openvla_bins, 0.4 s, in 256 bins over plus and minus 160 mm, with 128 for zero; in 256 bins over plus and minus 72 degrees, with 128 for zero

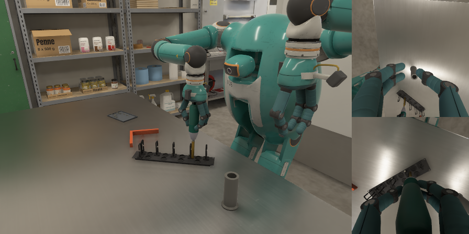R 62 25 905, -1 93 36, 78 23 -58, 26, tips 0 -22 144, 12 21 145, -12 21 146. L 240 22 538, 2 93 36, -85 20 -48, 22, tips 0 20 145, 12 -19 147, -12 -18 146. Base. Camera 1259, -2 -93 -36

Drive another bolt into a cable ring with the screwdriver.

128 126 128 128 128 128 21 128 128 128 128 128 128 128 128 128 128 128 128 128 128 128 44 128 128 128 128 128 128 128 128 128 128 128 128
